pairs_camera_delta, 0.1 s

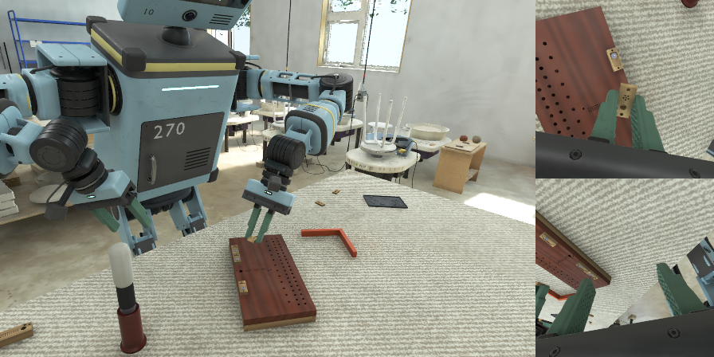R -290 94 685, 29 72 63, -95 15 27, 70. L -31 133 763, -35 94 2, -91 -35 24, 16. Base. Camera 1303, 4 -93 -37

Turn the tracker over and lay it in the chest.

R: position x=-46 y=+29 z=-21 rotation rx=-2.3 ry=+7.0 rz=+11.9 | L: position x=-10 y=+29 z=-14 rotation rx=+11.2 ry=-8.6 rz=-8.3 grip=-16
